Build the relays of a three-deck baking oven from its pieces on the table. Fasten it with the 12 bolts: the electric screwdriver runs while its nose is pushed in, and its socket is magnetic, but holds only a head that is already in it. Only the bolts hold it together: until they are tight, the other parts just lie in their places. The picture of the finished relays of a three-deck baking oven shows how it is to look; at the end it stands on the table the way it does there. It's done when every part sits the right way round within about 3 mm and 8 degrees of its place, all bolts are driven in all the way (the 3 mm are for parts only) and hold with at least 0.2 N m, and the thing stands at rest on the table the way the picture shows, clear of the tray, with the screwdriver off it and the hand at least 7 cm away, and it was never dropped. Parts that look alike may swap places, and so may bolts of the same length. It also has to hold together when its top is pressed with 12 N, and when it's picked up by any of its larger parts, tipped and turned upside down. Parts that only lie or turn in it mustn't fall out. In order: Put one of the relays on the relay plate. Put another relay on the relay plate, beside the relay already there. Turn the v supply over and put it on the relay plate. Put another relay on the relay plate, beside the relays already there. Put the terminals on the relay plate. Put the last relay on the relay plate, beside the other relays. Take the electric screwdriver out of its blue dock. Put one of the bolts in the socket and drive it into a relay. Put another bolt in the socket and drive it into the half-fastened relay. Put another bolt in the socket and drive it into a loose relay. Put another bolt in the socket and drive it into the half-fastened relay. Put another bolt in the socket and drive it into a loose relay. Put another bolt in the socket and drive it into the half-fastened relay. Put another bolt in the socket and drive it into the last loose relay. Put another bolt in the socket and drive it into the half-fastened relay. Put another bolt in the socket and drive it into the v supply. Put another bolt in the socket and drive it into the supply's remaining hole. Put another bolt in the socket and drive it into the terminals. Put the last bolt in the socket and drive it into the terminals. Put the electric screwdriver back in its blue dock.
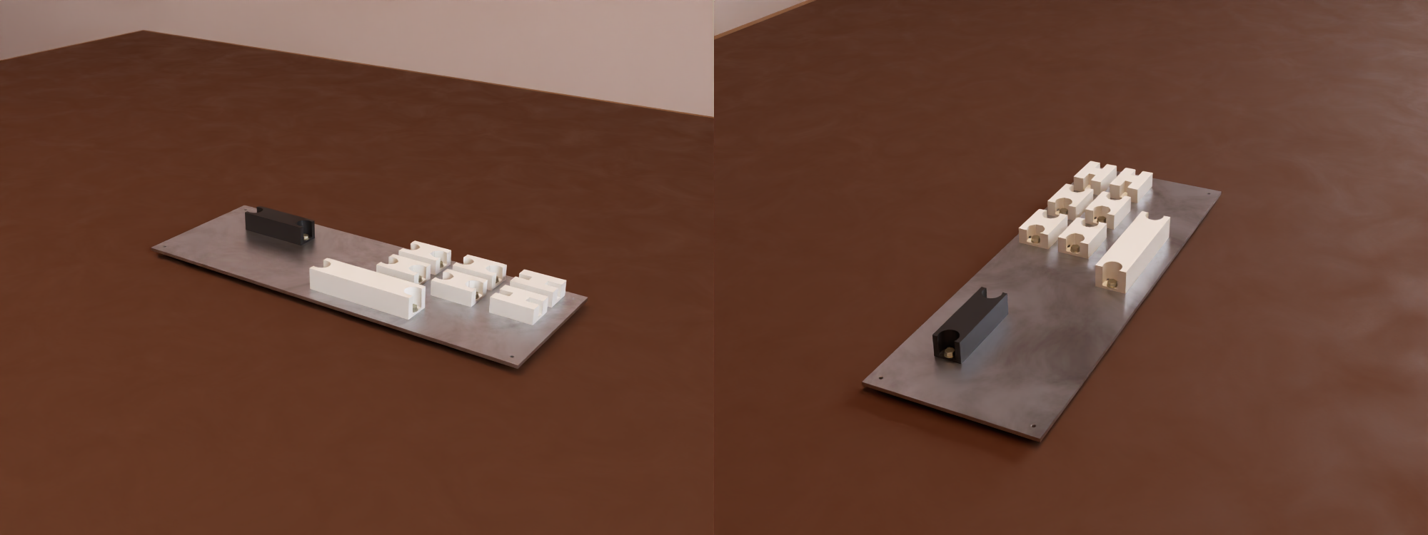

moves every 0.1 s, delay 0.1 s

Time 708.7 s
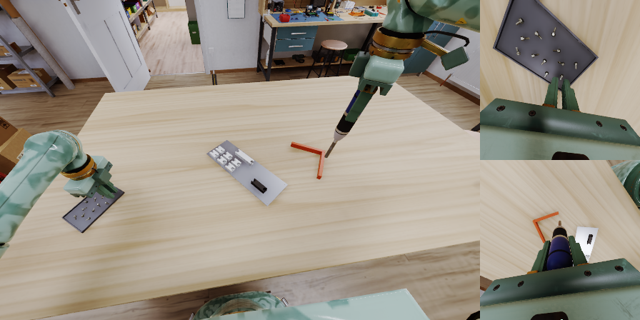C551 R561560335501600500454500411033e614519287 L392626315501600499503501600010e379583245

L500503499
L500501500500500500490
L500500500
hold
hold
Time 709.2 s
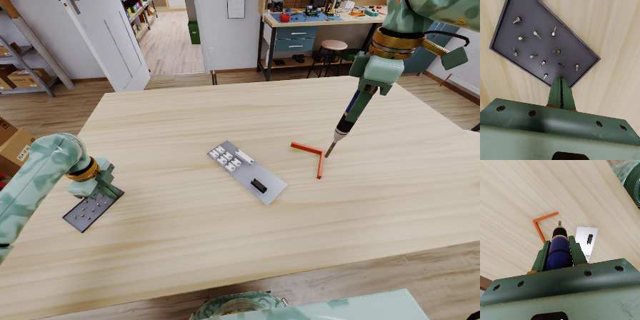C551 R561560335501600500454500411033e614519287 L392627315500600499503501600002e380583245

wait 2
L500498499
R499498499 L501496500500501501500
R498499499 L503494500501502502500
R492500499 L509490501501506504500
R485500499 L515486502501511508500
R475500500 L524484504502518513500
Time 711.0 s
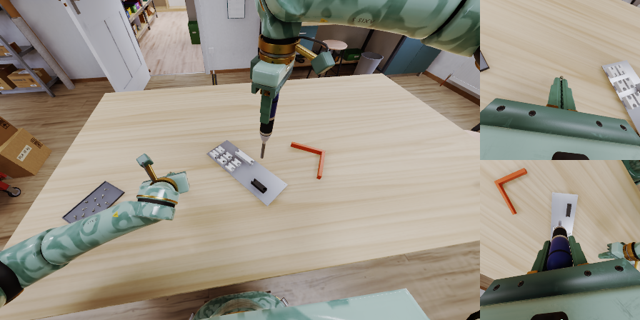C551 R507562336501600500455501411033e574512308 L447614328484555582598500519002e389586256

R451502499 L563493507526536499500
R453504499 L559493504522532497500
R457505499 L551495502517526497500
R466505499 L540497501511518497500e509498513
R476504500 L529499502506510498500
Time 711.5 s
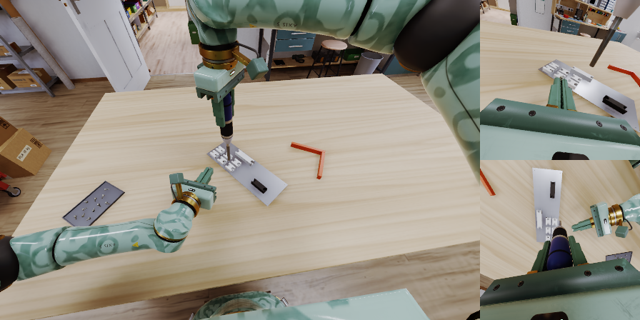C551 R484565335501600500455501410033e552513311 L476611331531522593595500469002e391584262

R487503501 L517499503502505499500
R494501500 L508499502
hold
R500499499500499500500 L501500500
hold
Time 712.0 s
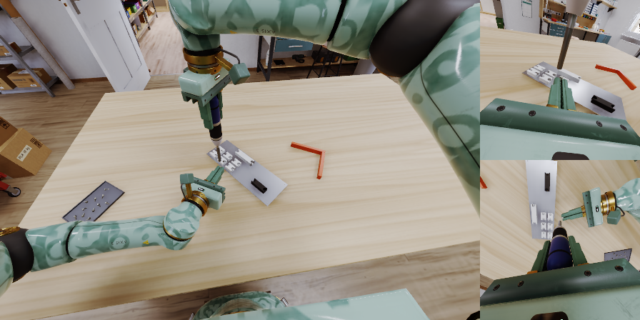C551 R480566335500600501456501410033e548514311 L480610332535520591593499464002e393584264

R500498500500500500500
hold
R500498499
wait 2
L500499499501500500500
hold
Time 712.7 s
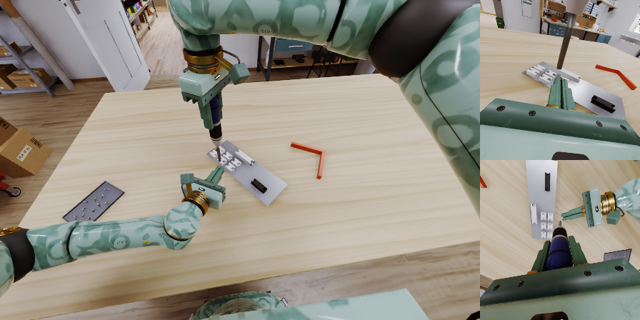C551 R480566335500600501456501410033e548514311 L481610332535520592594500465002e393584264

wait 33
R501498498
R501498497
R502499494
R502501492
R502502493
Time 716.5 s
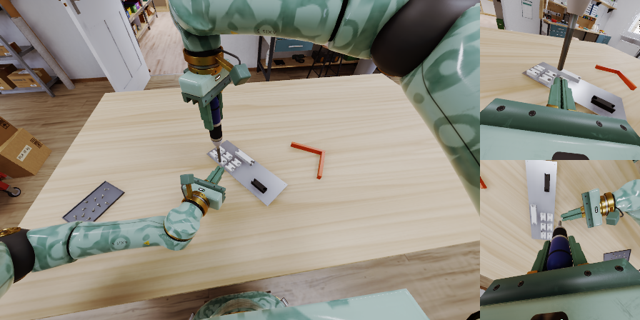C551 R480567334500600501456501410033e549514311 L481611332535520592594500465002e393584264

R501502495
R500502497
R500501498
hold
R501499499500501500500
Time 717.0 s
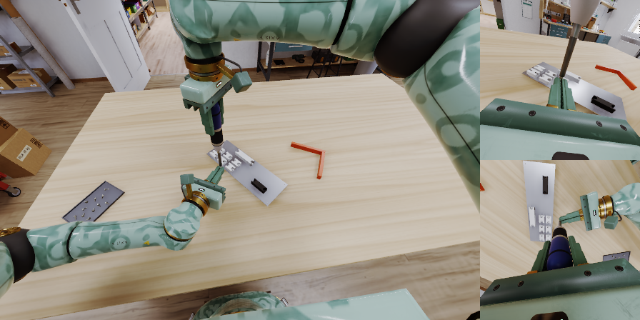C551 R480568332500600501456501410033e550514311 L481611332535520592594500465002e393584264

R500499499500503500500
R500499499500507500500 L500499500
R499499499500513500500
R500499499500519500500
R500499499500523500500
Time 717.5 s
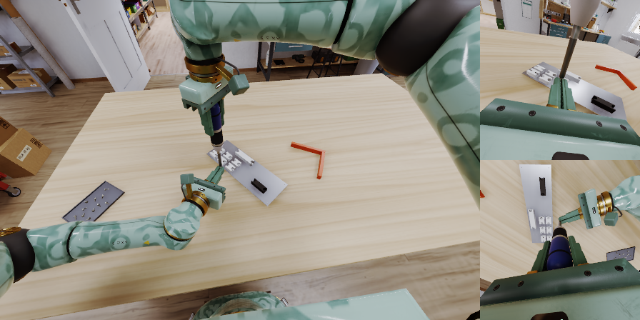C551 R480569332500600500443501418033e550512310 L480611332535520592593500465002e393584264

R501499499500525500500
R500499499500525500500
R500499498500525500500
R500499498500525500500
R501499498500526500500
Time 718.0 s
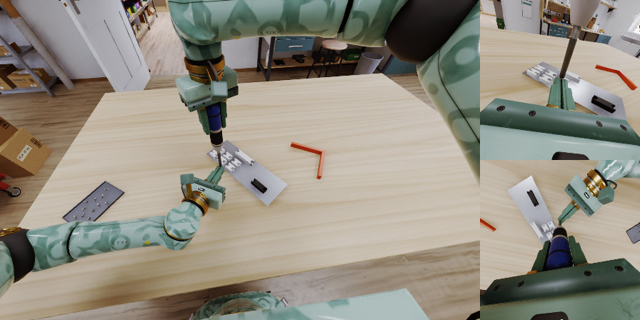C551 R480569332500600501415501448033e549508309 L480611332535520592594500465002e393584264

R501499499499526500500
R500499499499525500500
R500498499499524500500
R500498499500522500500
R501498499500518500500
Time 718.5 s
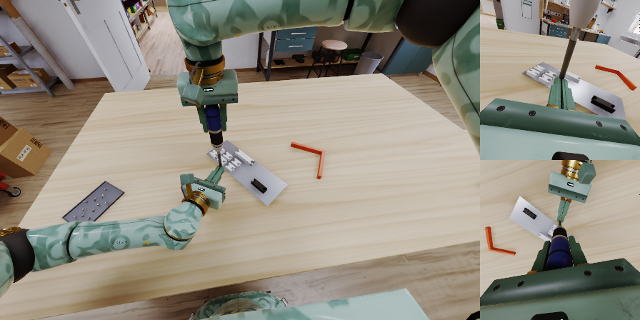C551 R481569332500600501400500493033e548504307 L481610332535520592593500464001e393584264

R501498499500513500500
R501497499
R501496499
hold
hold
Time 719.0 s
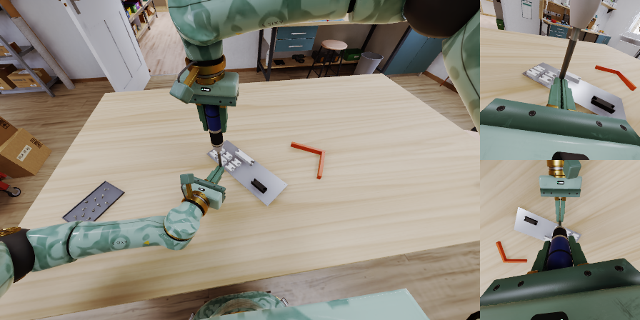C551 R481569332499600501401499512033e548502306 L481610332535519592593500464002e393584264

hold
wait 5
L500501499499500500514
L500501499499500500511
hold
hold
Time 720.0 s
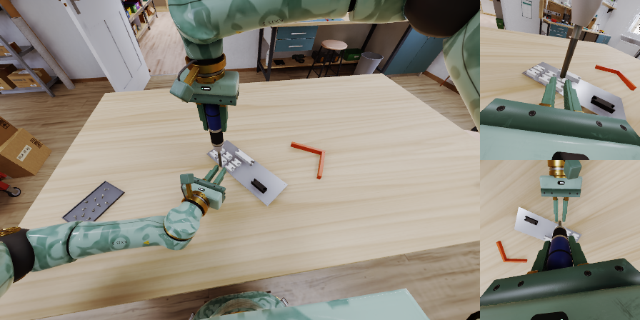C551 R481568332500600501401500512033e548501306 L481610332535520592593499464013e393584264

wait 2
R500498499
R500497499500501500500
R500495500
R502493505
R504491509
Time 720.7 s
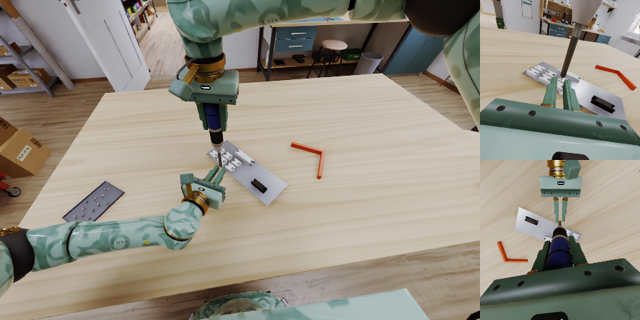C551 R481568332500600501401500513033e548501305 L481610332535520592593499464013e393584264

R504493510
R503496507
R502498503
hold
hold
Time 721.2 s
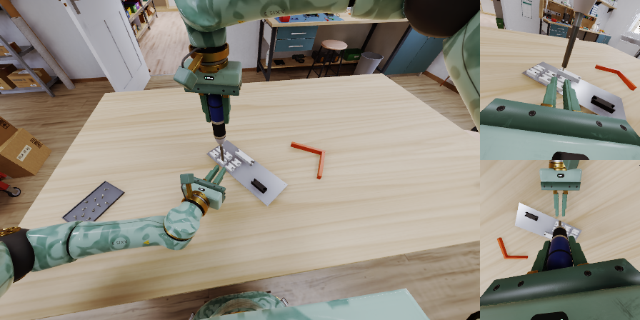C551 R483566336500600500401500513033e548502306 L481610332535520592593499464013e393584264

hold
hold
hold
hold
hold
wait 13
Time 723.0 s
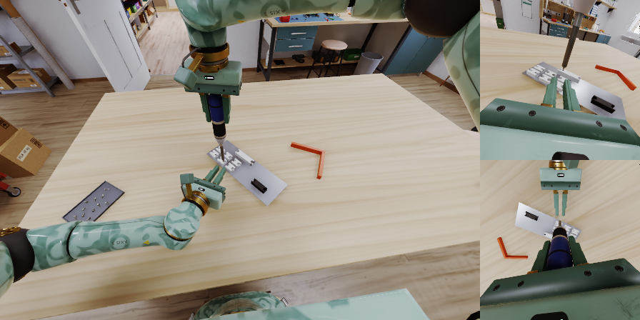C551 R483566336500600501401500513033e548502306 L481610332535520592593499464013e393584264

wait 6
L499499498
R500498500 L497498496500499500500
R500498500500499500500 L494498494499498500497
R500498501500496500500 L487499494497497499506
R500499502500491500500 L480500496494494498514
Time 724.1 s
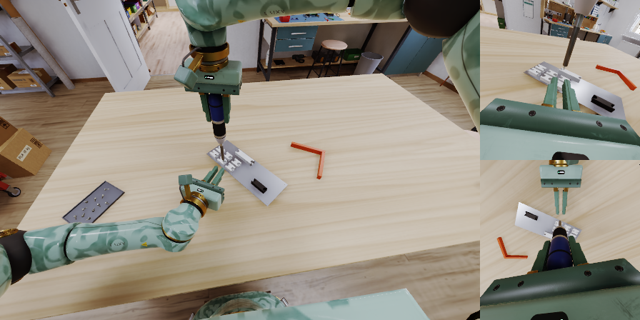C551 R483565336500600500401500512033e548502306 L479610331534521592594499466010e392584263

R500501505500483500500 L470502502490490496500
R500505507500475500500 L460504507487486495500
R499509511500467500500 L452506511485482493486
R499512513500461500500 L448508513483479492500e486488494
R498514514500458500500 L446507511483478491500
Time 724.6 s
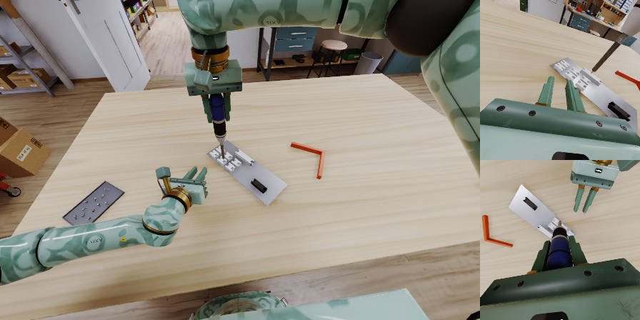C551 R482569341500600500405500468033e547511310 L458613333514539591598484492009e383580257

R498516514500457500500 L444504507484476490500
R499517513500462500500 L444504503485474489500
R500516512501468500500 L446503500485473488500
R500514510501477500500 L446503496486471488500
R499511507500486500500 L446503493487470488500
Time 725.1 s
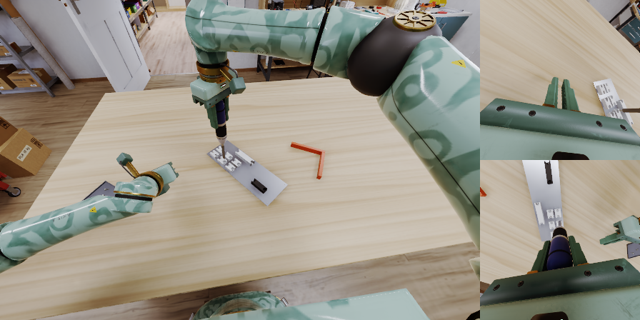C551 R481577348501600500444500417033e545522312 L432615336489562578588470537009e378576253

R499506503500493500500 L446503490488469487500e489488494
R500502501 L448502487489467486500
L452501484489466486500
R501498500500500500500 L455501481490465485500
L458502479491464485500
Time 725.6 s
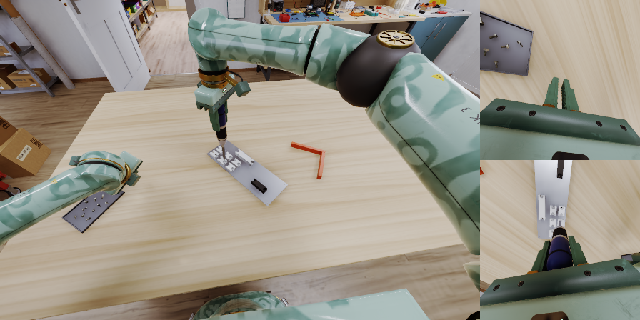C551 R481581350501600500456501410033e543526312 L404617330470582549543466583009e372570249

R500499499 L461503476491462484500
L466502475492462484500
R500498499 L470501475493461484500
L476501476493461483500
L481501477494462483500
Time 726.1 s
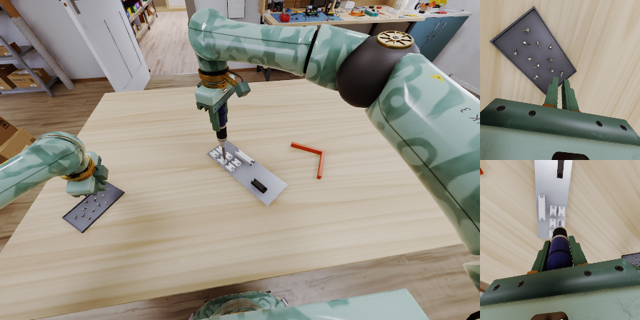C551 R481581350501600500456500410033e543526312 L385618317475595516471477593009e367563243

L487503481495467484500
L491507485497473486500
L494509490498480490500
L497508495499487494500
L498505498500494497500
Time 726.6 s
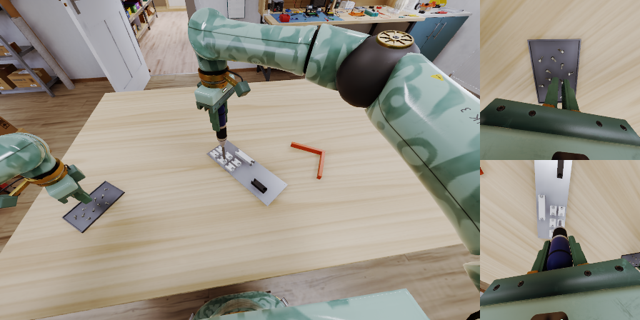C551 R481581350501600500456501410033e543526312 L378621308499600500421499561009e364559238

L500504499
L500502499500500500500
hold
hold
hold
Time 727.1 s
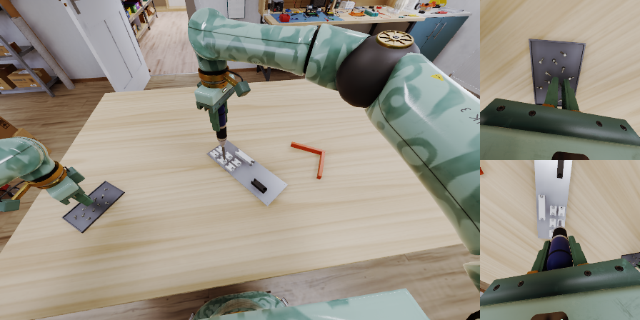C551 R481581350501600500456501410033e543526312 L378623308500600500419501558009e364559237

hold
hold
hold
hold
hold
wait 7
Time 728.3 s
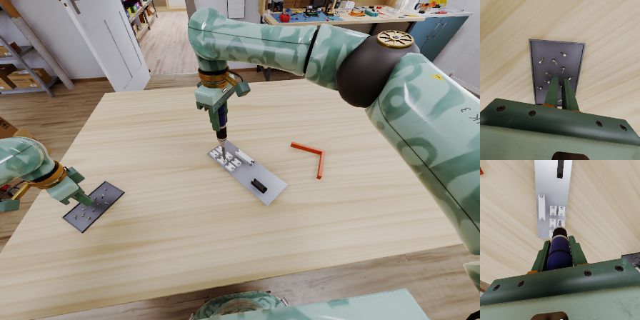C551 R481581350501600500456501410033e543526312 L378623308500600500419501558009e364559237

hold
hold
hold
hold
hold
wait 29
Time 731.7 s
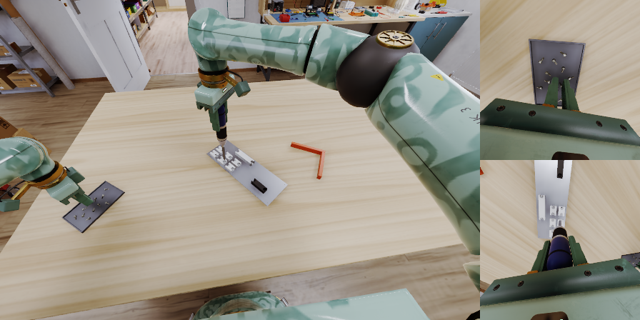C551 R481581350501600500456501410033e543526312 L378623308500600500419501558009e364559237

hold
hold
hold
hold
hold
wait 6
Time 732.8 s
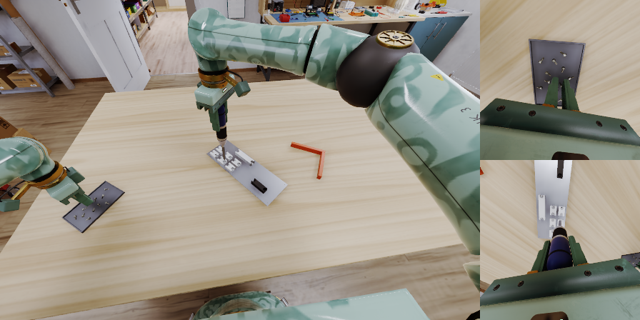C551 R481581350501600500456501410033e543526312 L378623308500600500419501558009e364559237

hold
hold
hold
hold
hold
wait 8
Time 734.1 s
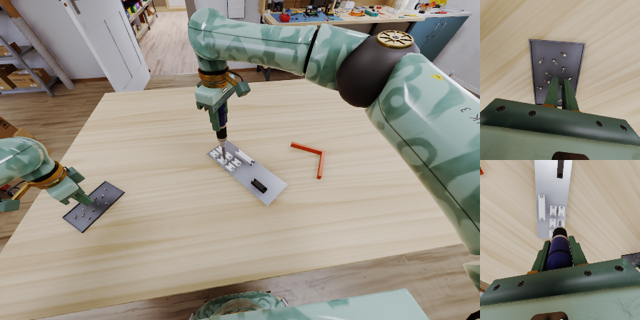C551 R481581350501600500456501410033e543526312 L378623308500600500419501558009e364559237

hold
hold
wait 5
R500499498 L500500498500502500500
L498501496500505500500
R500500498 L497502494500509500500
